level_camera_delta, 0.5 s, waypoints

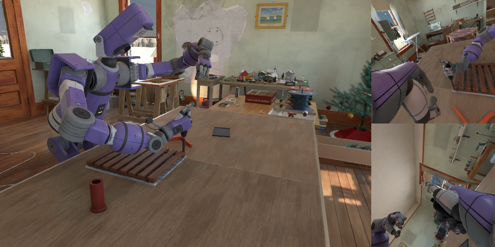R 8 273 1097, 19 -34 92, 95 -17 -26, 0, tips 67 95 80, 21 35 76, 5 29 62, -11 26 57. L 63 169 1283, -24 96 -17, -20 12 97, 3, tips 18 -34 106, 18 -60 108, 6 -43 73, -10 -40 66. Base. Camera 1237, 1 29 96, 100 -2 0

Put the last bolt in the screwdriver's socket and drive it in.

R500506498501500501500t497501500i500500497m500501498r499502497 L501500500500500500499t500500500i500500500m500500500r500500500 B500500500
